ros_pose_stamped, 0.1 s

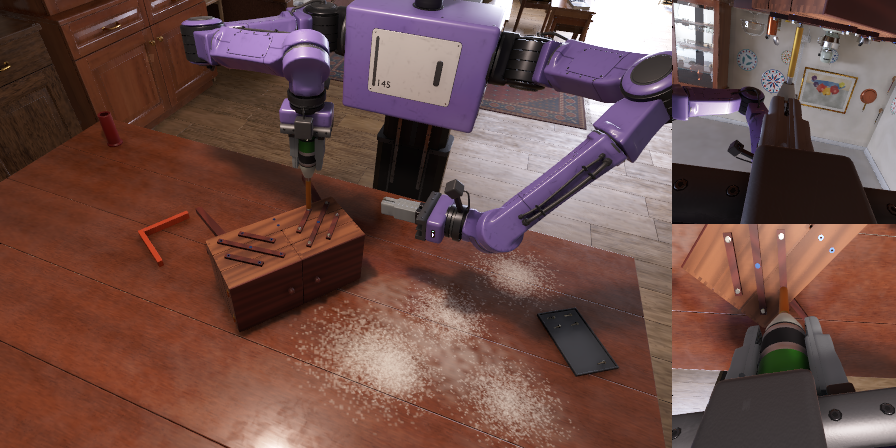R 427 -123 288, 0 0 -100, 26 -96 0, 37. L 428 55 230, -10 -98 -14, 99 -10 0, 2. Base. Camera 1066 182 785, -68 -25 -69, -38 93 3
right_pose: {position: {x: 0.4268, y: -0.1233, z: 0.2881}, orientation: {x: 0.991, y: 0.132, z: 0.001, w: 0.002}}
right_gripper: {position: 0.0367}
left_pose: {position: {x: 0.4283, y: 0.0551, z: 0.2303}, orientation: {x: 0.561, y: 0.505, z: -0.486, w: 0.440}}
left_gripper: {position: 0.0019}
base: {forward: 0.0000, left: 0.0000, turn_left: 0.000}

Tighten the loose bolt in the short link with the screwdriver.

right_pose: {position: {x: 0.4283, y: -0.1237, z: 0.2830}, orientation: {x: 0.991, y: 0.132, z: 0.001, w: 0.001}}
right_gripper: {position: 0.0270}
left_pose: {position: {x: 0.4287, y: 0.0551, z: 0.2303}, orientation: {x: 0.561, y: 0.505, z: -0.486, w: 0.439}}
left_gripper: {position: 0.0000}
